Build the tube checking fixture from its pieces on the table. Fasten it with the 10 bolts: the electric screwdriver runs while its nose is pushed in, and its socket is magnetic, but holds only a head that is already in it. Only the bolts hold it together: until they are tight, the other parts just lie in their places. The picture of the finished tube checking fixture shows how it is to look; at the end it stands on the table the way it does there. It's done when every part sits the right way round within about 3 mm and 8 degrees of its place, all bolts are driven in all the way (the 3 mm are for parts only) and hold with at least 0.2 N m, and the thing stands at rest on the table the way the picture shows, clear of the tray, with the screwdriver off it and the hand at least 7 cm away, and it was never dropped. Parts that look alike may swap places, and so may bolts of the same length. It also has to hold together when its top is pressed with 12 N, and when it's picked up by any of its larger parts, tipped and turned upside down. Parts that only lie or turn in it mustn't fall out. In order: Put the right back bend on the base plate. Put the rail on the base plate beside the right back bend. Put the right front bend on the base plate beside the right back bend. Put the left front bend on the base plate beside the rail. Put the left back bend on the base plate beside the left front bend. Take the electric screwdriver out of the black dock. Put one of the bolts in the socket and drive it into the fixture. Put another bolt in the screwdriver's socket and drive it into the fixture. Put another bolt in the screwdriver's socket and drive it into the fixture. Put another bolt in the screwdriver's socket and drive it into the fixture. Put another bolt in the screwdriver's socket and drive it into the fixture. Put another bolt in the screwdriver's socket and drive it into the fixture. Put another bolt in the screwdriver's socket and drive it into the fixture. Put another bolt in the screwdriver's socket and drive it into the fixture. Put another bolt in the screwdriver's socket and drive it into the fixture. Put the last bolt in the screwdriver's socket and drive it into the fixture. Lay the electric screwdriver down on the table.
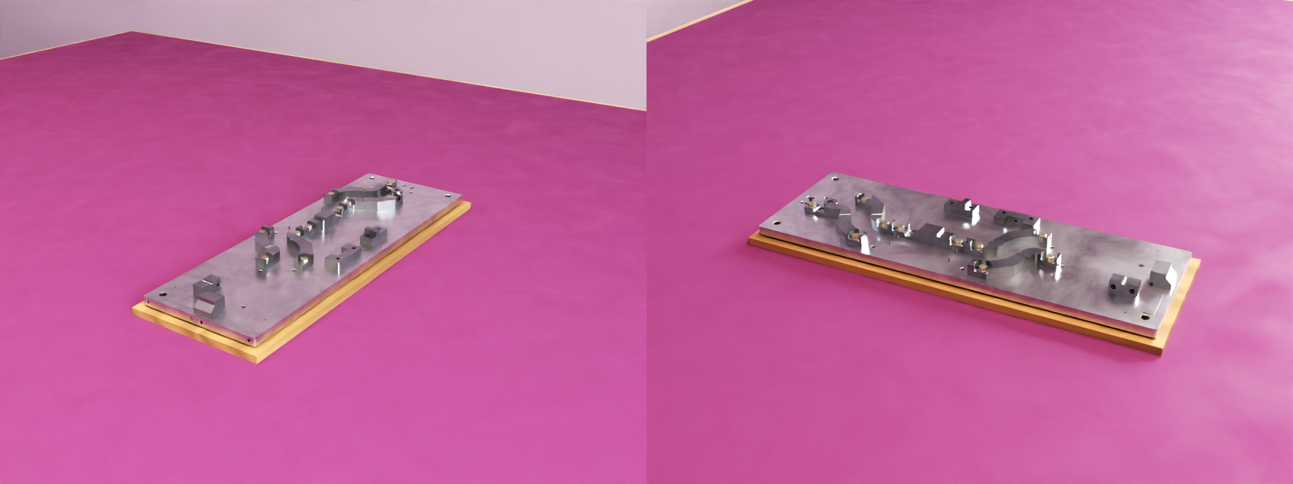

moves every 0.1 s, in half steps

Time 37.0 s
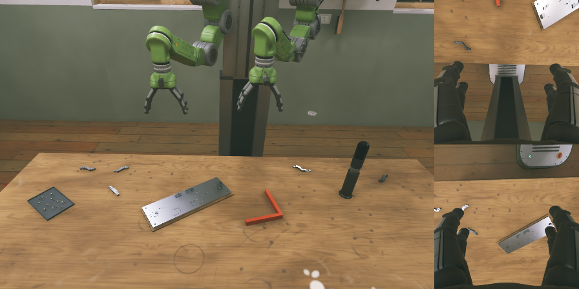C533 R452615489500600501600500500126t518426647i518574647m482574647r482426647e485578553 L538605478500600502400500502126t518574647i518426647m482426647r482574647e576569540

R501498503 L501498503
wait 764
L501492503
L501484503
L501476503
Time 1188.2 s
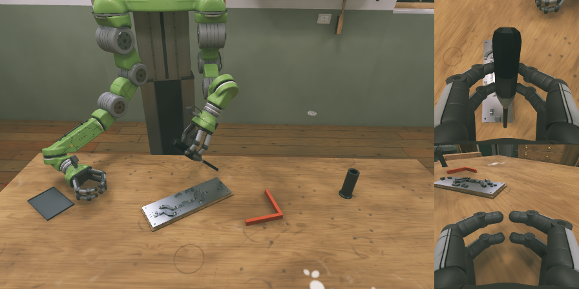C533 R394669428582526448446500416007t518488630i518511631m482512630r482489631e385626523 L473634447454580461454516587027t518520646i518478646m482478646r482521645e494614543

L473512521517508468500i501543475m501542475r501458476e485494475
L471514520517508468500i501543475m501542475r501458476
L469516519517508468500i501543475m501542475r501458476
L465520524519508469500i501543475m501542475r501458476
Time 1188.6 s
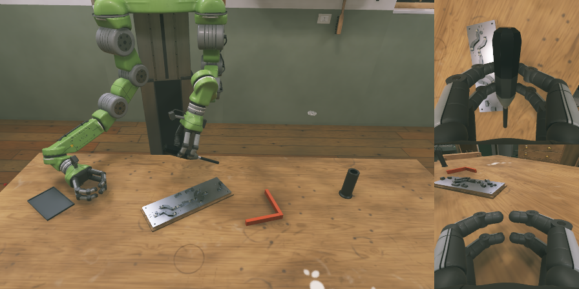C533 R394669427582526448446500416007t518488630i518511631m482512630r482489631e386627523 L467638451473593475463514592027t518520646i518478646m482478646r482521645e491612538

L459528527518508471500i501543475m501542475r501458476
L452532533517508473500i501543475m501542475r501458476
L445538539516508474500i501543475m501542475r501458476
L438546544517508477500i501543475m501542475r501458476
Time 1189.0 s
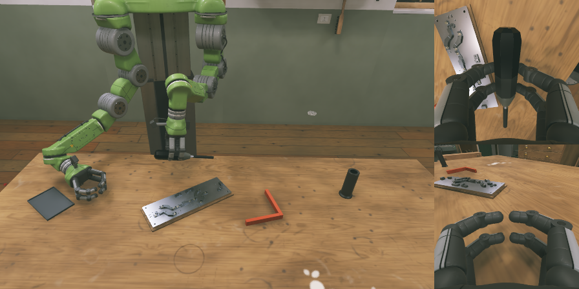C533 R394669427582526448446500416007t518488630i518511631m482512630r482489631e386627523 L457647458493599489471508595027t518520646i518478646m482478646r482521645e485610536

L433552546516508479500i501543475m501542475r501458476
L437556546513508482500i501543475m501542475r501458476
L446556541511506485500i501543475m501542475r501458476
L458554534509504489500i501543475m501542475r501458476
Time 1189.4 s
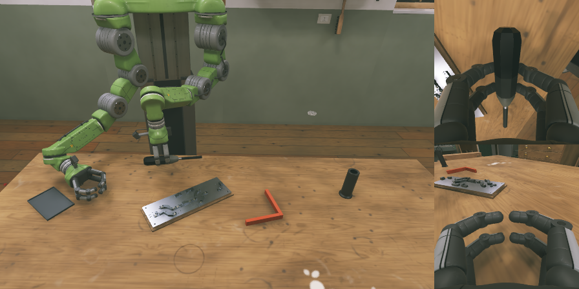C533 R394669428582526448446500416007t518488630i518511631m482512630r482489631e386627523 L444659467507600500477502597027t518520646i518478646m482478646r482521645e478610535

L468550527507502490500i501543475m501542475r501458476
L478542519504502495500i501543475m501542475r501458476
L488534512503502499500i501543475m501542475r501458476
L495524506i501543475m501542475r501458476
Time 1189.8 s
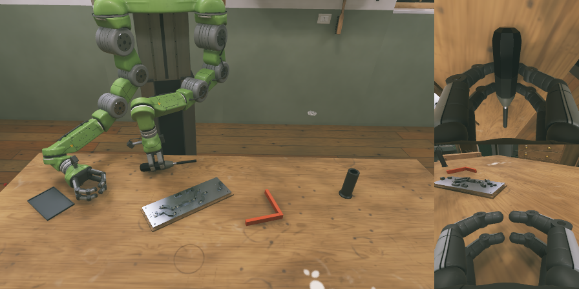C533 R394669427582526448446500416007t518488630i518511631m482512630r482489631e386627523 L438670471512599504479498598027t518520646i518478646m482478646r482521645e475613534

L499516502i501543475m501542475r501458476
L502508501i501543475m501542475r501458476
L502504501i501543475m501542475r501458476
Li501543475m501542475r501458476
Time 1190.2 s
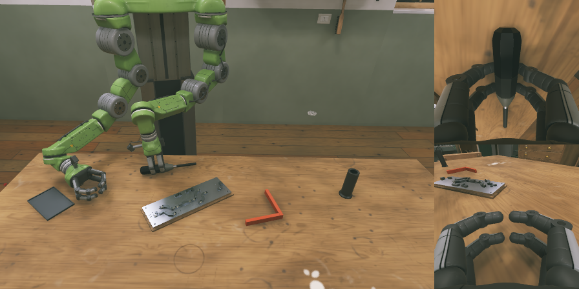C533 R394669428582526448446500416007t518488630i518511631m482512630r482489631e386627523 L438673471512599504479498598027t518520646i518478646m482478646r482521645e475614534

L501500503i501543475m501542475r501458476
Li501543475m501542475r501458476
Li501543475m501542475r501458476
Li501543475m501542475r501458476
Li501543475m501542475r501458476
Li501543475m501542475r501458476
Li501543475m501542475r501458476
Li501543475m501542475r501458476
Li501543475m501542475r501458476
Li501543475m501542475r501458476
Li501543475m501542475r501458476
Li501543475m501542475r501458476
Li501543475m501542475r501458476
Li501543475m501542475r501458476
L502498501t500476490i501536482m501536482r501465483
Lt500491497i500515495m500515495r500485495
Lt500501500i500500501m500500501r500500501
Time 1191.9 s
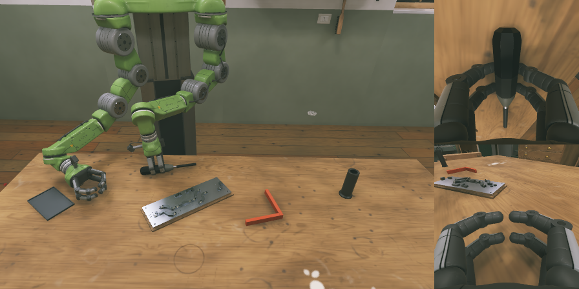C533 R394669428582526448446500416007t518488630i518511631m482512630r482489631e386627523 L438673471512599504479498598027t518521646i518478646m482478646r482521646e475614534

Lt500501500i500499500m500499500r500501500
Lt500501500i500498500m500498500r500501500
Lt500501499i500498499m500498499r500501499
Lt500504500i500495500m500495500r500504500
L501500503t500511500i500491500m500490500r500511500
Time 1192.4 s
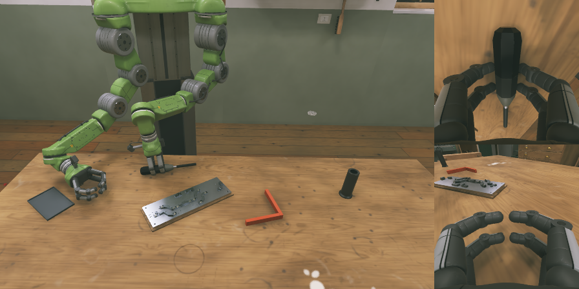C533 R394669428582526448446500416007t518488630i518511631m482512630r482489631e385627523 L438673471512599504479498598034t518525646i518474646m482475646r482525646e475614534

hold
Lt500506500r500507500
hold
hold
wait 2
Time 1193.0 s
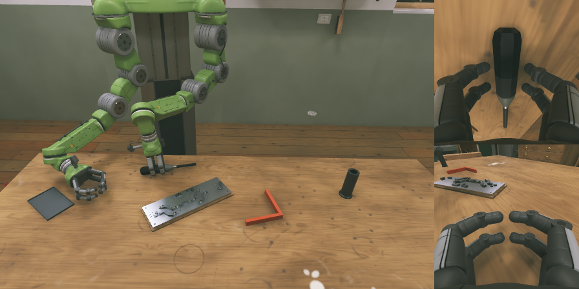C533 R394669428582526448446500416007t518488630i518511631m482512630r482489631e385627523 L438673471512599504479498598051t518534646i518467646m482466646r482534646e475614534

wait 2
Lt500502500i500497500m500498500r500502500
L501494503
L504488502t500503500r500502500
L504482502t500504500i500496500m500497500r500503500
L501474503t500503500i500497500
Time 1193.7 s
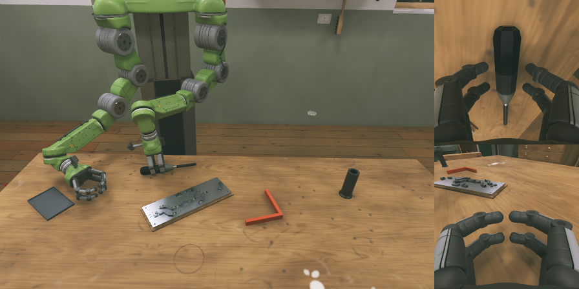C533 R394669428582526448446500416007t518488630i518511631m482512630r482489631e385627523 L438671471512599504479498598057t518537646i518464646m482464646r482536646e475614534

L501466503t500503500i500496500m500496500r500504500
L501462503
L502452501
L499442502
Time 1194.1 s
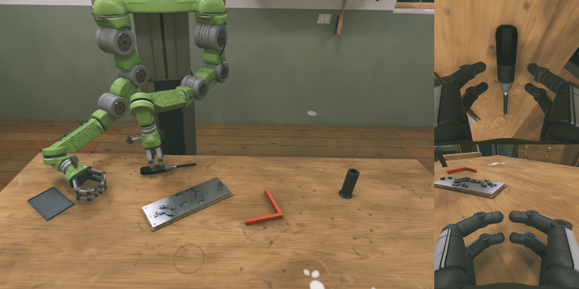C533 R394669428582526448446500416007t518488630i518511631m482512630r482489631e385627523 L438663471512599504479499598063t518539646i518460646m482461646r482539646e475609534

L501436503
L503436503501500498500e495474491
L502448501
L500464500e495488491
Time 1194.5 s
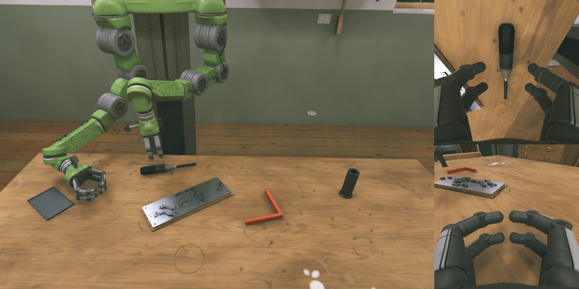C533 R394669428582526448446500416007t518488630i518511631m482512630r482489631e386628523 L438650471512599504479499598064t518539646i518460646m482460646r482540646e474603533

L502482501
hold
hold
hold
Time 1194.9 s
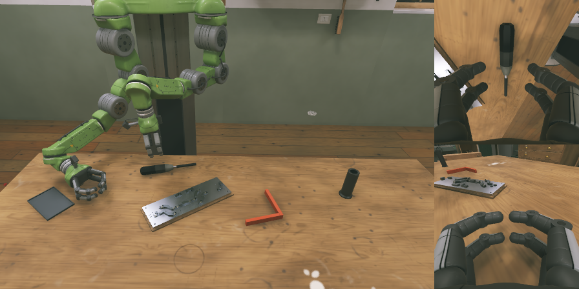C533 R394669428582526448446500416007t518488630i518511631m482512630r482489631e386628523 L438648471512599504479498598064t518539646i518460646m482460646r482540646e474603533

hold
hold
hold
hold
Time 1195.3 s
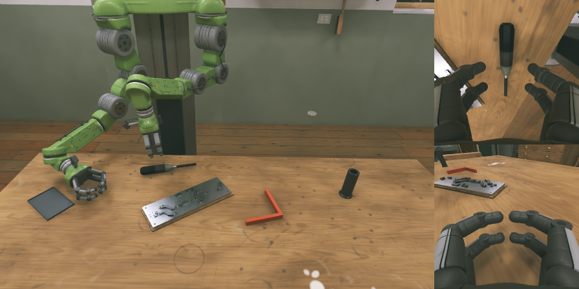C533 R394669428582526448446500416007t518488630i518511631m482512630r482489631e386628523 L438648471513599504479498598064t518539646i518460646m482460646r482540646e474603533

L501498503
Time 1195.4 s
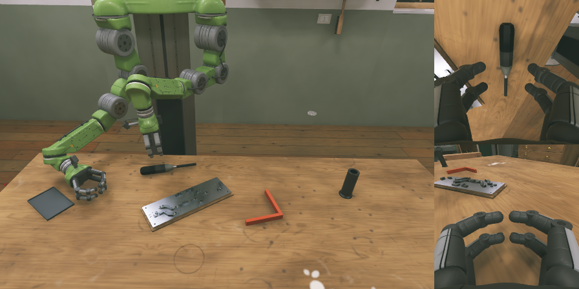C533 R394669428582526448446500416007t518488630i518511631m482512630r482489631e386628523 L438648471513599504479498598064t518539646i518460646m482460646r482540646e474603533

done
